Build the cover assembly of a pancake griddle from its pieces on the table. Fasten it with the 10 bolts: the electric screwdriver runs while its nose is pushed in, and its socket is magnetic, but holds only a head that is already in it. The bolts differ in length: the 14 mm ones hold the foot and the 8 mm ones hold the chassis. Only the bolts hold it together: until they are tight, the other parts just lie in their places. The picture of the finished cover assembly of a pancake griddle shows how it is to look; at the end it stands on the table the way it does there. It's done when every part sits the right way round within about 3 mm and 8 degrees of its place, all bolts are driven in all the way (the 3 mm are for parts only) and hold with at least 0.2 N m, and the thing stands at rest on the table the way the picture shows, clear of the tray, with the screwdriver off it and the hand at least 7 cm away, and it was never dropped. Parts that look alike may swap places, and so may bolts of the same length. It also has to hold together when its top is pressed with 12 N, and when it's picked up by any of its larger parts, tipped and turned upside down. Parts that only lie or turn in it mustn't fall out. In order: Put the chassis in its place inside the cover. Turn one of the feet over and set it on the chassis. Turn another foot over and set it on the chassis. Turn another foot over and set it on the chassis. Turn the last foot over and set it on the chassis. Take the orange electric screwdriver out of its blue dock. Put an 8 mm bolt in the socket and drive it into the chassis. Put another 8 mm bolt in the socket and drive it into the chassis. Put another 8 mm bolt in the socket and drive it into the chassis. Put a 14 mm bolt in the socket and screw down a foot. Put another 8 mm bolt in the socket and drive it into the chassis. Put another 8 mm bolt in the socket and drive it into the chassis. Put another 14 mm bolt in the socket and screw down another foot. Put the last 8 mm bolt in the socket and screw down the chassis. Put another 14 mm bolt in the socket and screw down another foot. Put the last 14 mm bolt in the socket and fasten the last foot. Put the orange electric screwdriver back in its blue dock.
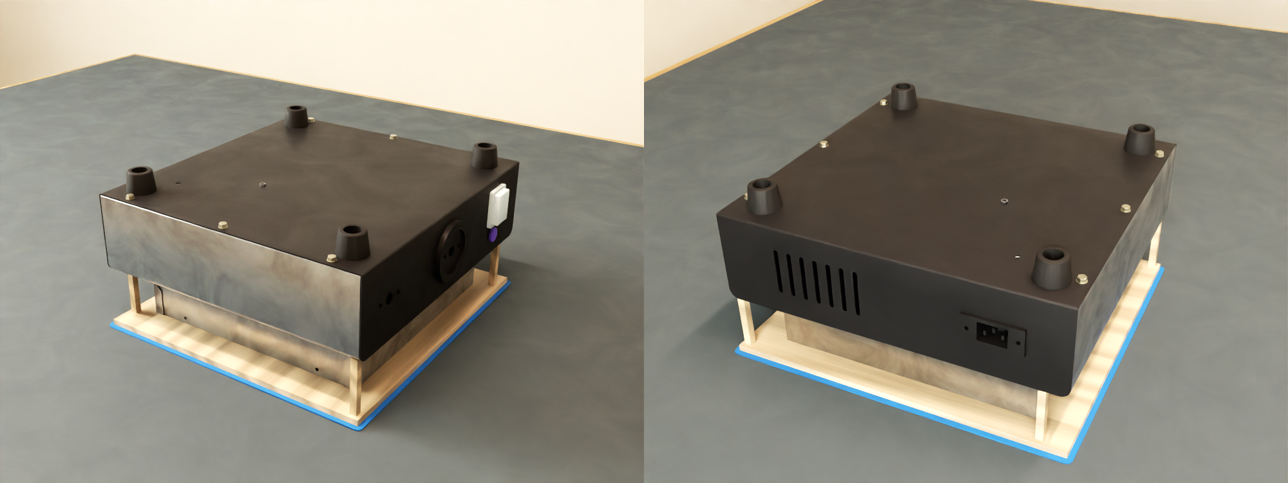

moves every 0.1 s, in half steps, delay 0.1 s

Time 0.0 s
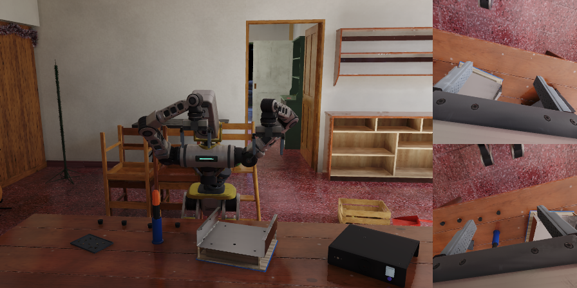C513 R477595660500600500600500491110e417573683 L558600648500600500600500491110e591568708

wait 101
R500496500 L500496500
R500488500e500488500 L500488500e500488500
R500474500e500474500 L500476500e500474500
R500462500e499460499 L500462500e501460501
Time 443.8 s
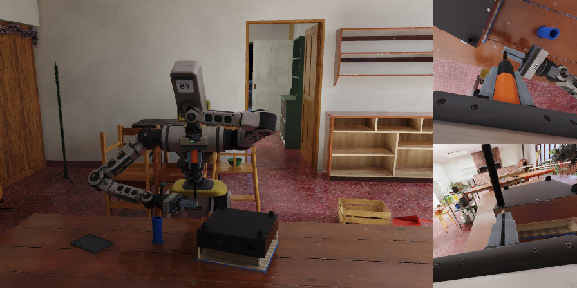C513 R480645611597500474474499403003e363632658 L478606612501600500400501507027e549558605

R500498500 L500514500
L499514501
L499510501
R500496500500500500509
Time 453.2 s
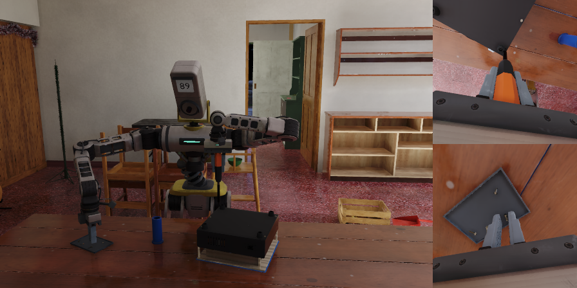C513 R378671581500600500557500418014e353595645 L502609609500600500400500507027e573566614

R497514500500492497500 L500518497
R497516500500492497500 L501518496
R497516500 L500514497
R499514501500498500503 L501510499
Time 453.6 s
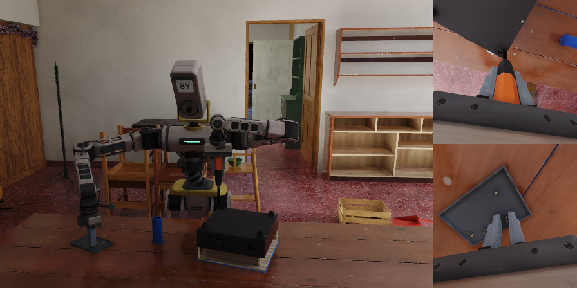C513 R378674581501600500562499421014e353596645 L503613609500600500400500507027e573568613

R500512500 L500506497
R501510499499500501492 Le501496501
R500506500 L500502500
R499502501500500500497
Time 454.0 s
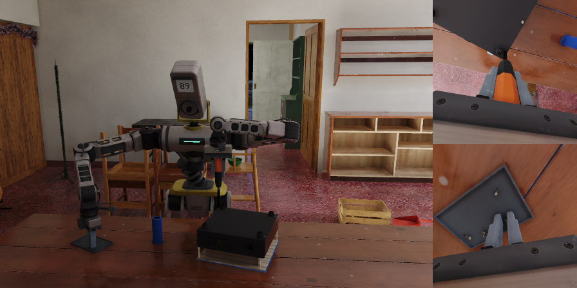C513 R378677581500600500562499422010e353597644 L503614608501600500400501507027e574569613

L503502503
R500500500 L503502503
R501500501 L499502504
R504500504 L496502504
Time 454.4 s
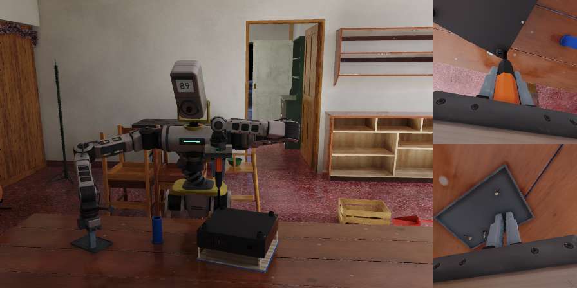C513 R377677581500600500562499422007e353597644 L503614609500600499400500507027e574568614

R507500507 L493502501
R510500510 L494502497
R508500509 L497502494
R506500509500500500503 L501502496
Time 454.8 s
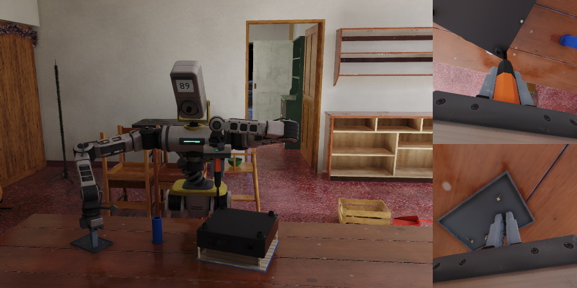C513 R379677582500600500562499422007e353597645 L502614609501600500400501507027e573568613

hold
R500500503 L503504500
hold
R500494500 L501504501
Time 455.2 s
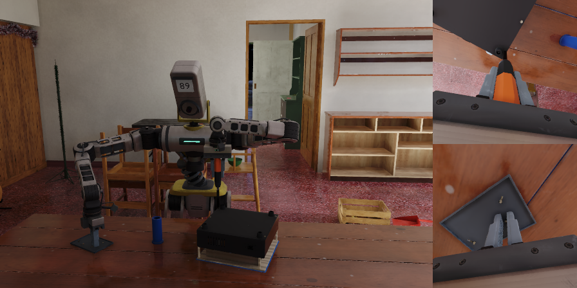C513 R380677583500600499562499422009e353597646 L502614608500600500400500507027e573568613

R501482499
R499472496500500500505
R493470490
R487476487500500500497
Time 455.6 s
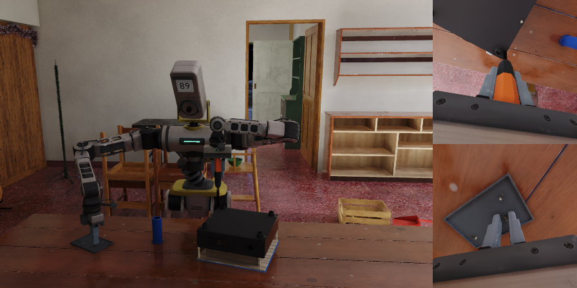C513 R379673583500600500562499422014e352596646 L502614608500600500400500507027e573568613

R487492487
R489504491
hold
hold
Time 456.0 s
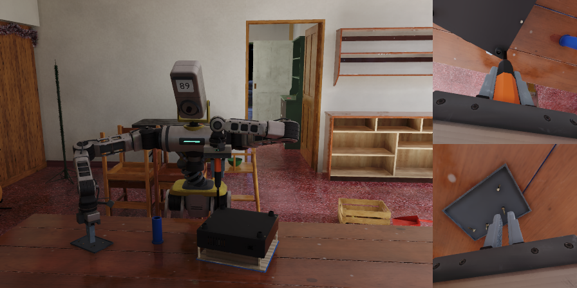C513 R377671581501600500562499421012e352595646 L502614608500600500400500507027e573568613

hold
hold
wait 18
R497506500
R494510500 L501502499
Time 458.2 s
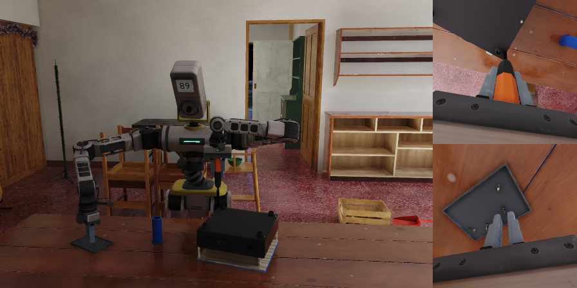C513 R377671581500600499562499422012e352595646 L502614608500600500400500507027e573568613

R496516499501502501500 L503500497
R497518497
R499518499 L503500500
R497516500 L503500503
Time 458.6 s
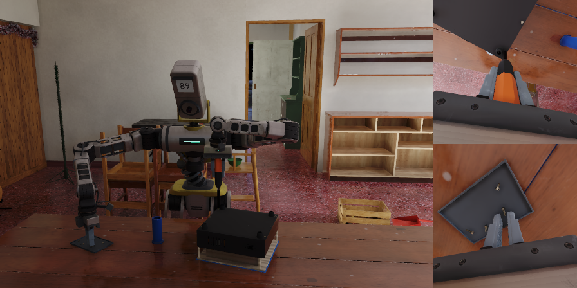C513 R376675580500600500561500421012e353596645 L502614608500600500400500507027e573568613

R500514500 L501498504
R501512499
R501508499 L497498503
R500504500500500500489 L496500501501500499500
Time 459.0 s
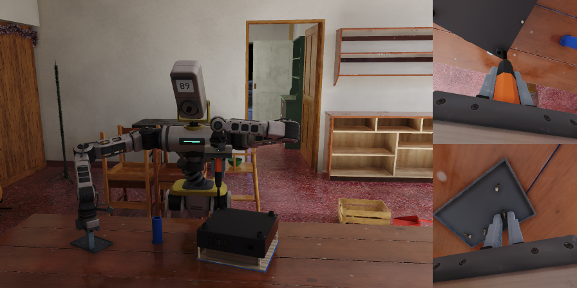C513 R376677580500600500561500421011e353598644 L502614609500600499400500507027e574568614

L494500500
L496498499
L497498497
L500498497
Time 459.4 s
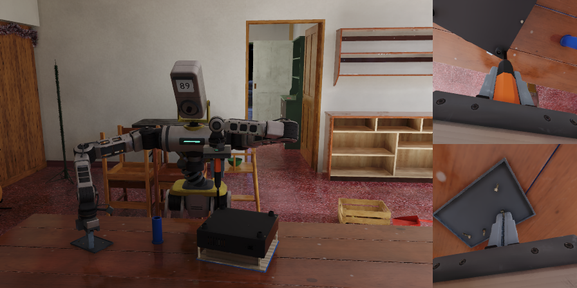C513 R376677580500600500561500421002e354598644 L502614608501600500400501507027e573568613

L503498497
L504498499
L504498501
L501500504
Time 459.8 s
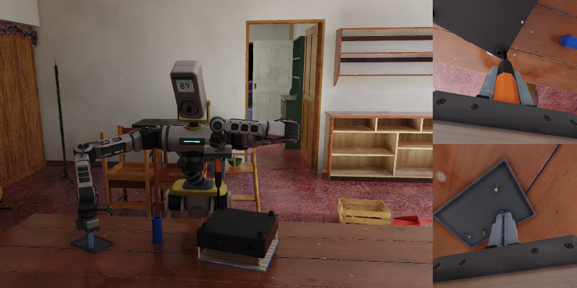C513 R376677580500600500561500421002e354598644 L502614608500600500400500507027e573569613

L500498506
L499498504
L496498504
L494498503
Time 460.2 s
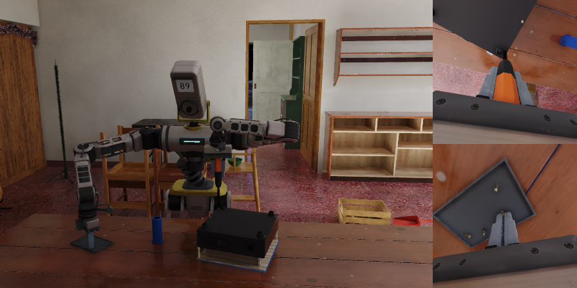C513 R376677580500600500561500421002e354598644 L502614609500600499400500506027e574568613

L496498501
L496498499
L499498496
L500500494
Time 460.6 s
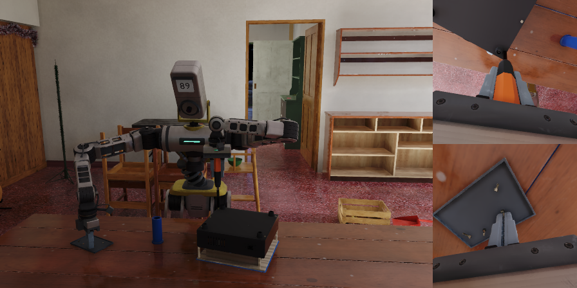C513 R376677580500600500561500421002e354598644 L502614609501600499400501507027e572568613

hold
L501500499
L501502501
hold
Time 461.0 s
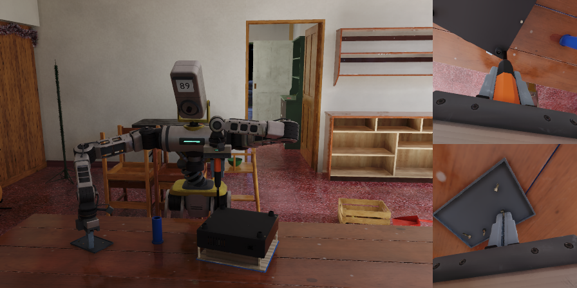C513 R376677580500600500561500421002e354598644 L502614608501600500400501507027e573568613

L500504503
hold
hold
hold
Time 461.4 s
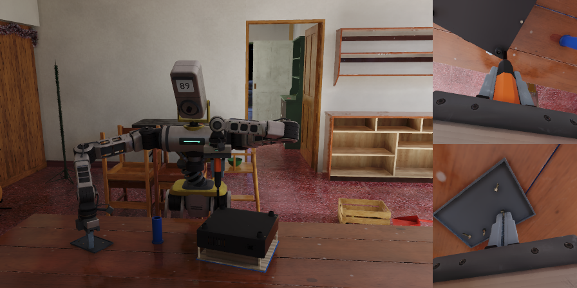C513 R376677580500600500561500421002e354598644 L502614609500600499400500506027e573568613

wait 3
R499502501 L501502501
R500496503 L501500501
R504484504500500497500
R516466507499504493500 L500500503
R534454514497510486500 L501502504
R556448523496516473500
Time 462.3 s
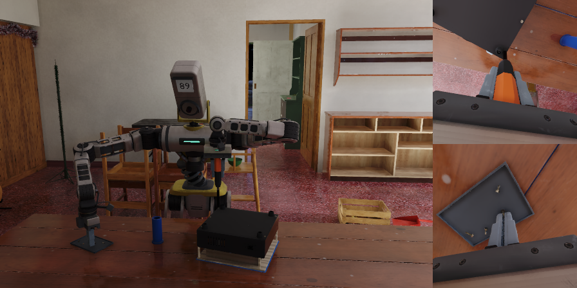C513 R377674581502600500560498420002e353596646 L502614609501600500400501506027e573568613

R575448530495520463500 L499502501
R588452534495524455500
R596458537496526450500e481490547 L499502499
R599460540499528448500 L499500496e501498501
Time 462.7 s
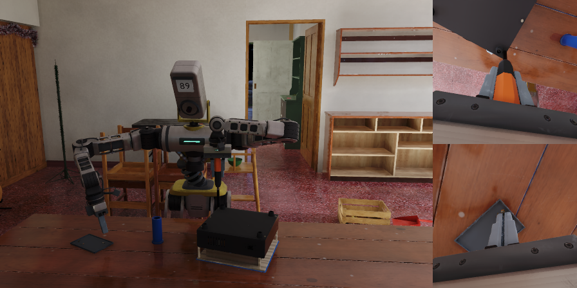C513 R392663587526596494546482413002e348594654 L502614609501600500400501507027e573568613

R599462540502526448500 L500500494
R599468537503524446500
R599472537505524445500 L503500497
R597468536506522443500
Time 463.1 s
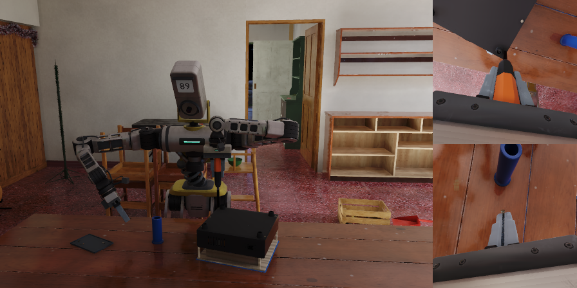C513 R413655595558580486519470407002e346593663 L502614609501600500400501507027e573568613

R597466536509520443500 L504502501
R597468539510518442500 L501500504
R596470543512516441500 L500498506
R596472546514512441500 L499496504
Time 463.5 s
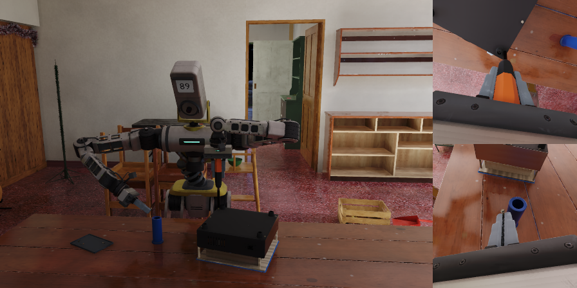C513 R431649602580556480495472404002e345596667 L502614608500600500400500507027e574568614

R595478547516510442500
R590488543514508446500 L496498501
R576498534513506453500 L496498499
R554504523510504465500 L496500496
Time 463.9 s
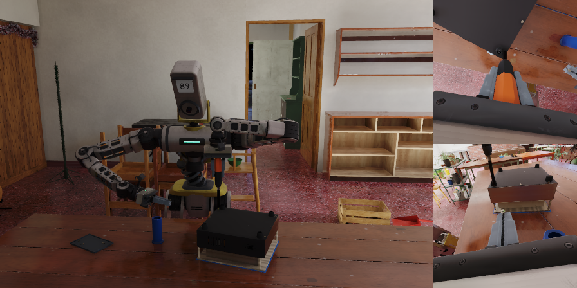C513 R454644613596517476477491403002e348609667 L502614609501600499400501507027e573568613

R532508516506502477500 L499500493
L503500494
R503502503500500497500
L506502500
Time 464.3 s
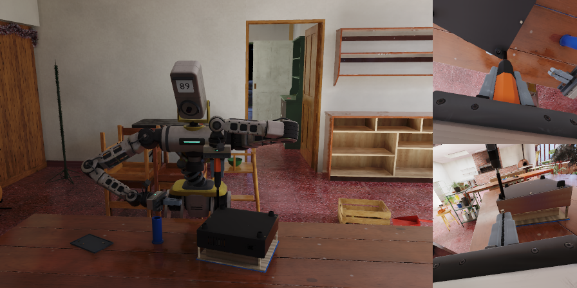C513 R462645616597500474474500403002e353621669 L502614608501600500400501507027e573568613

L504502504
L503502506
L501502507
L499500507
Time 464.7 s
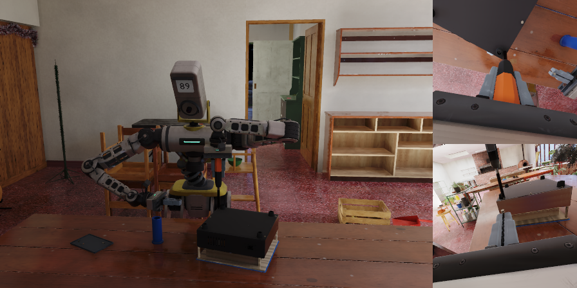C513 R462645617597500474474500403002e353621669 L503614608500600500400500507027e574568614

L494502506
L492500500
L492500497
L497500497
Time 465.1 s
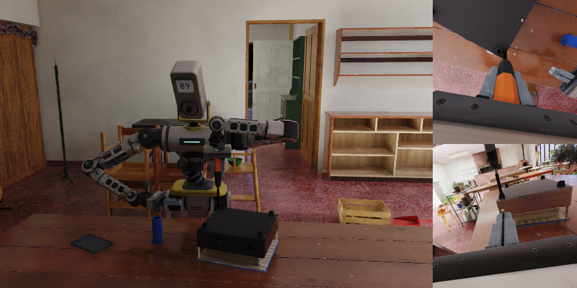C513 R462645617597500474474500403002e353621669 L502614609501600500400501507027e573568613

L501500499
L506502497
L506504497
hold
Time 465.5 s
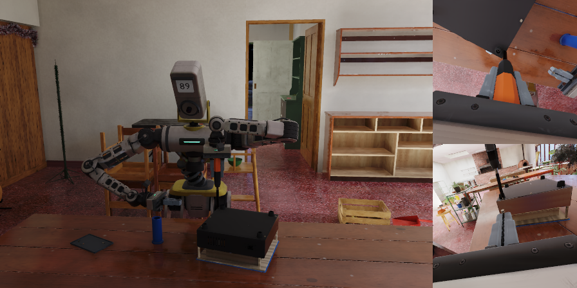C513 R462645617597500474474500403002e352621669 L502614609500600500400500507027e573568613

hold
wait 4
L503502500
L503500503
hold
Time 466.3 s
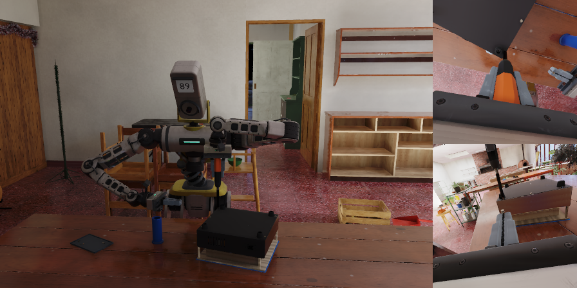C513 R462645617597500474474500403002e352621669 L502614609500600500400500507027e573568613

L500500500
L497500497
L496500496
hold
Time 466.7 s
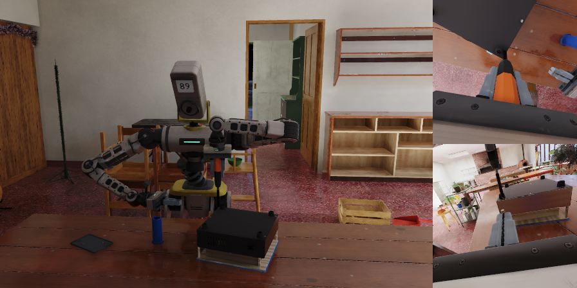C513 R462645617597500474474500403002e353621669 L502614609501600500400501507027e573568613

L500500494
L504500496
L507500499
L506500503
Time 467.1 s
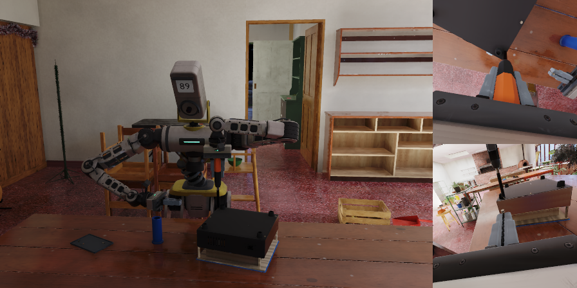C513 R462645617597500474474500403002e352621669 L502614608501600500400501507027e573568613

L504500504
L501500507
L499500507
L496500504
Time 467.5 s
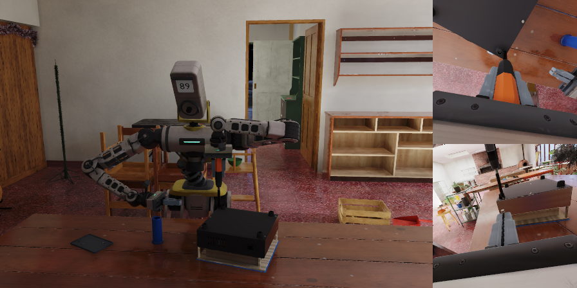C513 R462645617597500474474500403002e352621669 L503614609500600500400500507027e574568614

L493500501
L493500499
L494500494
L497502492
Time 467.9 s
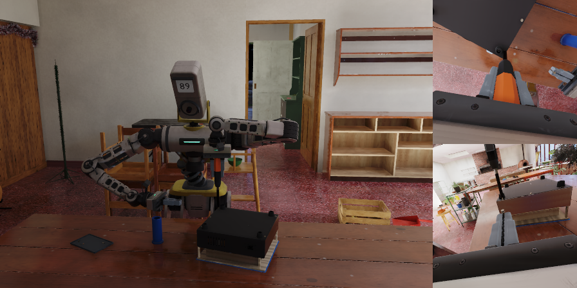C513 R462645617597500474474500403002e352621669 L502614609501600500400501507027e572568613

L500502492
L504502493
L507502496
L508502500
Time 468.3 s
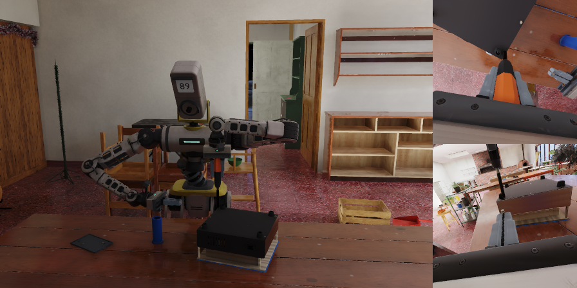C513 R462645617597500474474500403002e352621669 L502614608501600500400501507027e573568613

L508502506
L504502510
L500502508
L496502507
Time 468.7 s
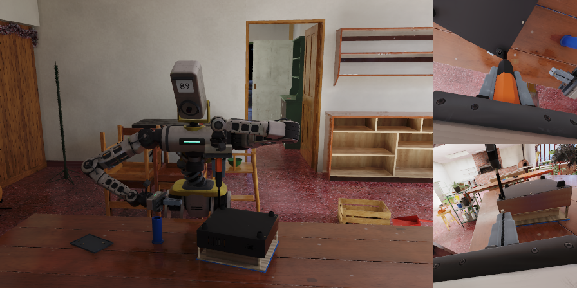C513 R462645617597500474474500403002e353621669 L503614609500600499400500507027e574569614

L493502504
L493502501
L496502499
L499504496
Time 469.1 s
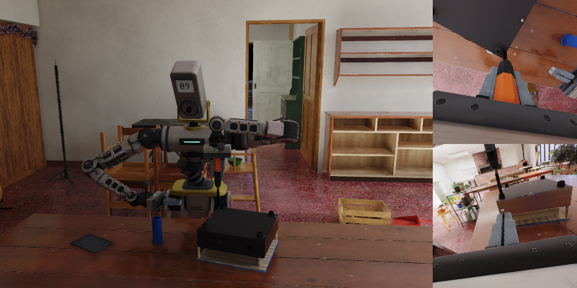C513 R462645617597500474474500403002e353621669 L502614609501600500400501507027e573568613

L503504494
hold
L503504497
hold
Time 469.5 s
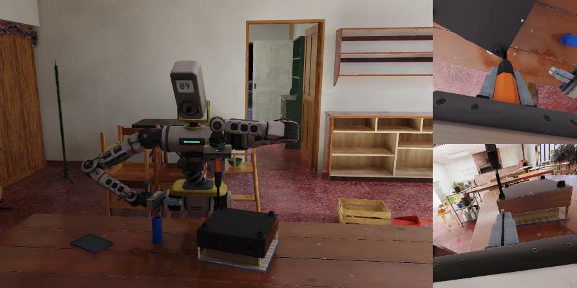C513 R462645617597500474474500403002e352621669 L502614609501600501400500507027e573569613

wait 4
L499502499
L497502497
hold
L500504494
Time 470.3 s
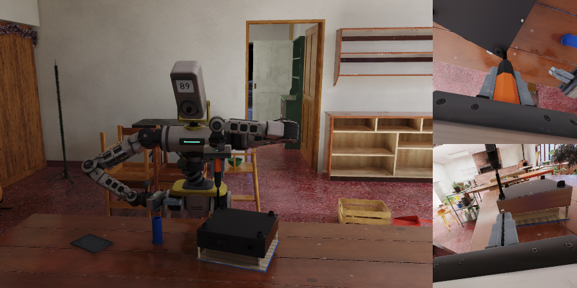C513 R462645617597500474474500403002e353621669 L502614609501600501400501507027e573569613

hold
L504502496
hold
L503502500
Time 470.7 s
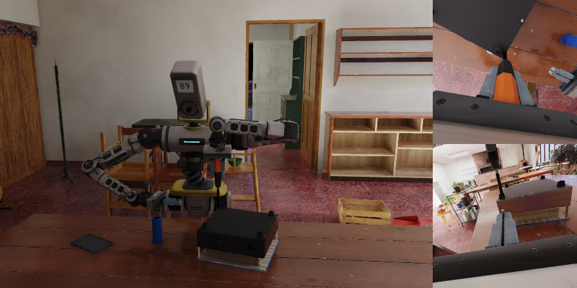C513 R462645617597500474474500403002e352621669 L502614609500600501400500507027e573569613

L501502501
L500502503
hold
L499502501
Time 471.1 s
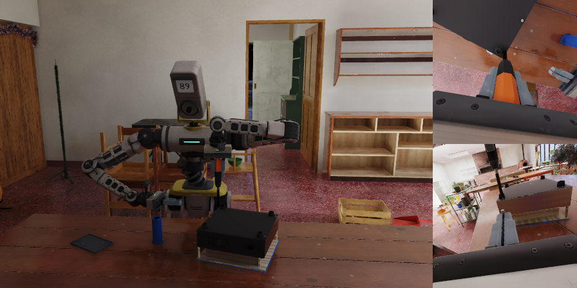C513 R462645617597500474474500403002e352621669 L502614609500600500400500507027e573569613

hold
L497502500
L497502497
L500502494
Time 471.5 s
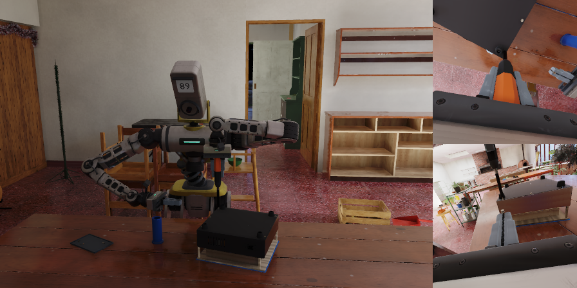C513 R462645617597500474474500403002e353621669 L502614609501600500400501507027e573568613

L501502493
L503502494
L506502497
hold
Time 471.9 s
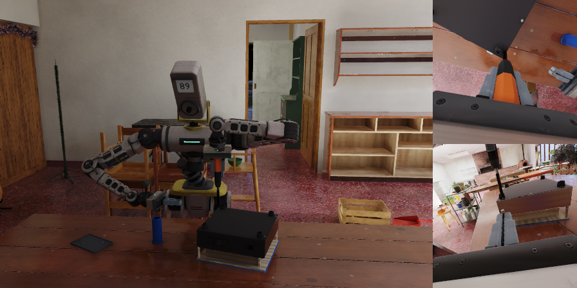C513 R462645617597500474474500403002e352621669 L502614609501600501400500507027e573569613

L504502501
L501502504
L499502504
L496502504
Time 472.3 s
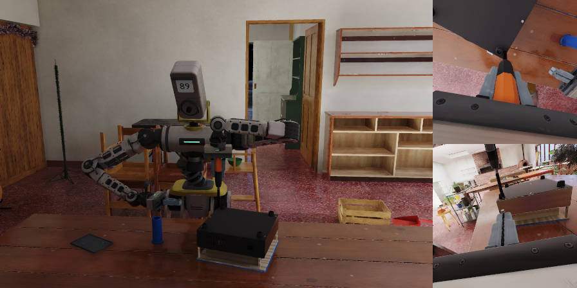C513 R462645617597500474474500403002e352621669 L502614609500600500400500506027e574569614

L494502503
L494502500
L496502496
L499502493
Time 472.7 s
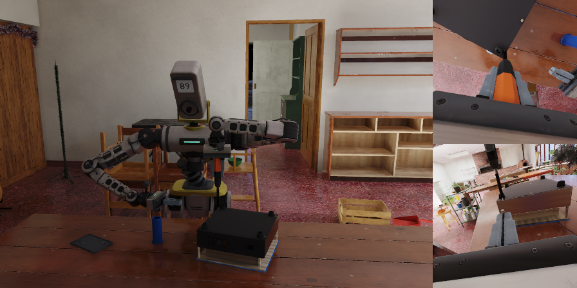C513 R462645617597500474474500403002e353621669 L502614609501600500400501507027e572568613

L500502492
L504502493
L507502496
L507502499
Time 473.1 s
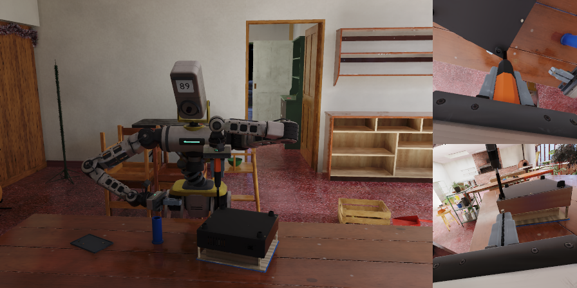C513 R462645617597500474474500403002e352621669 L502614608501600502400501507027e572569613

L506502500
L501502501
L497504503
L496504501
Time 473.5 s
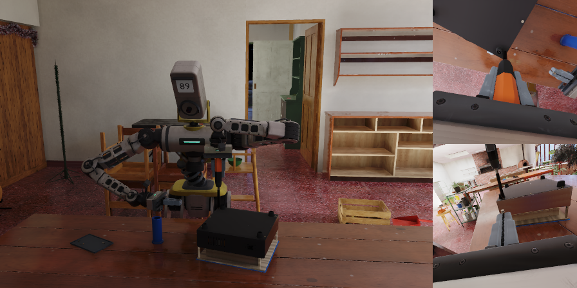C513 R462645617597500474474500403002e352621669 L502614609501600500400501507027e574569613

hold
hold
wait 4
L499502499
L500500497
